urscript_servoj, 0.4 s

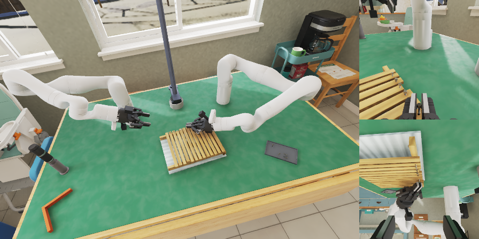R joints -81 70 -86 140 -161 -32 -106, 277 -199 190, 1 87 -50, -100 1 0, 62. L joints -35 92 -66 115 14 36 100, 289 30 79, -48 -82 -31, -86 51 0, 6. Camera 908 -95 795, -69 8 -72, 21 97 -10
servoj([-1.4082, 1.2256, -1.4995, 2.4497, -2.8063, -0.5515, -1.8491]) # right
rq_move(69) # right
servoj([-0.6075, 1.6034, -1.1581, 2.0070, 0.2518, 0.6229, 1.7519]) # left
rq_move(237) # left

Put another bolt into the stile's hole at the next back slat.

servoj([-0.6055, 1.6066, -1.1545, 2.0041, 0.2549, 0.6213, 1.7540]) # left
rq_move(254) # left
